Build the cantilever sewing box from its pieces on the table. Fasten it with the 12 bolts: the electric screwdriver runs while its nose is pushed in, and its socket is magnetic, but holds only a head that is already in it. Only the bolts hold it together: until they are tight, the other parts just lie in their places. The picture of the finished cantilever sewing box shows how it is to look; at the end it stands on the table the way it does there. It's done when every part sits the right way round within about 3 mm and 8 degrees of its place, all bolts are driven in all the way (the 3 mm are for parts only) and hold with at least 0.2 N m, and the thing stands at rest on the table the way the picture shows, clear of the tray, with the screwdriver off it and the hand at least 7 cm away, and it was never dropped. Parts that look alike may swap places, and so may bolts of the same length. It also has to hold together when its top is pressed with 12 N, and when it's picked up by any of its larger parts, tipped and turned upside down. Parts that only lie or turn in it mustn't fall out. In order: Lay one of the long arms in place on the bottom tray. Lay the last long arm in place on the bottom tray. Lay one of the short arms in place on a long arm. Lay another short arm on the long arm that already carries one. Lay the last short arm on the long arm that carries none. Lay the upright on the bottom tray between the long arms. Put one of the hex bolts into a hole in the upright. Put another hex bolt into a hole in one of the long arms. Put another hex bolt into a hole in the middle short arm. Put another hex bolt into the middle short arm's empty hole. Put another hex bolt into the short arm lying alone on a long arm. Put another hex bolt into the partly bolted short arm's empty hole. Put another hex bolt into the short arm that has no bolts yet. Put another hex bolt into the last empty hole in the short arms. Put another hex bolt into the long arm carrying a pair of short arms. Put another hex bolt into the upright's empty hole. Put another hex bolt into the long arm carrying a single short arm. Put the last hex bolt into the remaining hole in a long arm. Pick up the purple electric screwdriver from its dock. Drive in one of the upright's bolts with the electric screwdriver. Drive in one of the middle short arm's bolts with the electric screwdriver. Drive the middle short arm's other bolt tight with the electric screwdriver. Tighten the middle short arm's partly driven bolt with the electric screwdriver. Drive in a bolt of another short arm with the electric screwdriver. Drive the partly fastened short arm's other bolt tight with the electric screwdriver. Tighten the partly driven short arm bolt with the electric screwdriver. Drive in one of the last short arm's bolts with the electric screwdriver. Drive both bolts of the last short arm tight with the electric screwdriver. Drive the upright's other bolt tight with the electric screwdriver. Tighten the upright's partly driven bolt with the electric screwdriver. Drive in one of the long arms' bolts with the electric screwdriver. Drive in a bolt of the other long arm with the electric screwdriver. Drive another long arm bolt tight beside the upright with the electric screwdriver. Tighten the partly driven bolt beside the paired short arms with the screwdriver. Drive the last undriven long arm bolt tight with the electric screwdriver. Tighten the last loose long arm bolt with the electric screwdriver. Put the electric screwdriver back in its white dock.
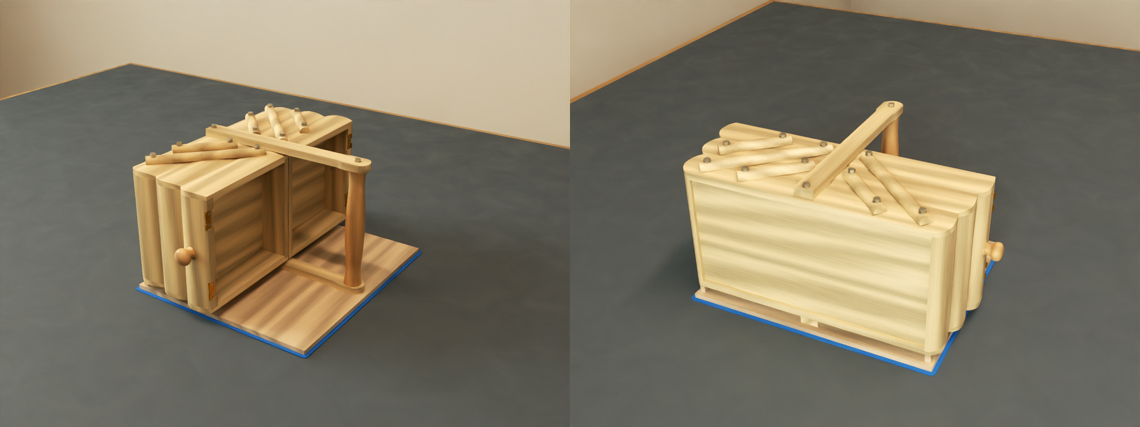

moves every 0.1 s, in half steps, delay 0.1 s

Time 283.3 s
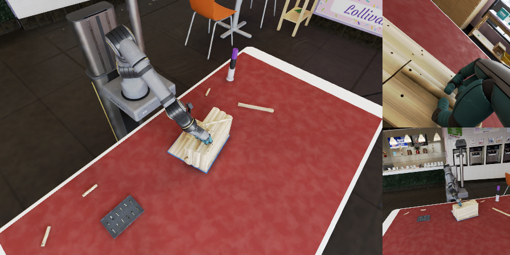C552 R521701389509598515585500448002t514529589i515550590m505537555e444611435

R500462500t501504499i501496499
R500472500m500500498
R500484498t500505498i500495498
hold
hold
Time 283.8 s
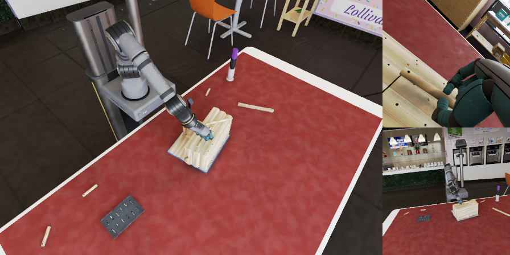C552 R521694390509598515585500448001t515530590i516550591m505537553e444609439

hold
Rt501505498
hold
hold
hold
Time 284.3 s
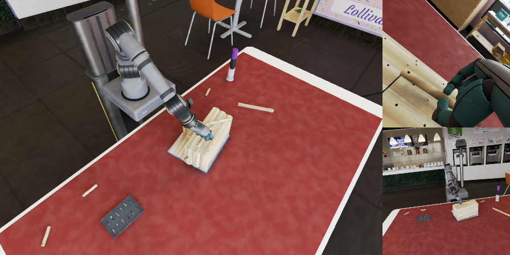C552 R521694389509598515585500448001t515529590i515549591m505537553e444609439

hold
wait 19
Rt500505498
hold
R500494498500494500500
R500488498500486498500
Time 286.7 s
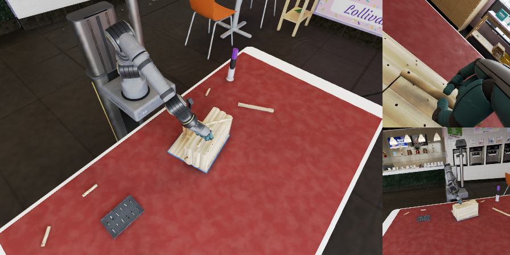C552 R521694389509598515585500448001t514530590i515549591m505537553e444609439

R500486498502480499500
R500486498502476499500
R502488499504474499500
R502490499505470497500
R503490497505466497500
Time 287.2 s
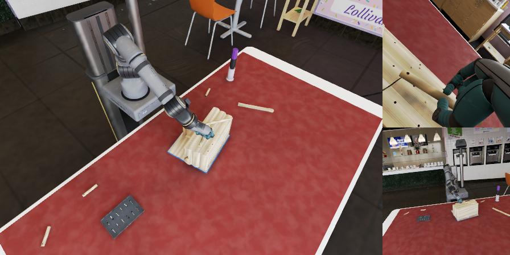C552 R522692389507598518593500463001t514530590i515549591m505537553e442610436

R503490495505462497500e493528461
R505490495506460499500
R505492497506458499500
R505494497506458499500
R504496499506458499500
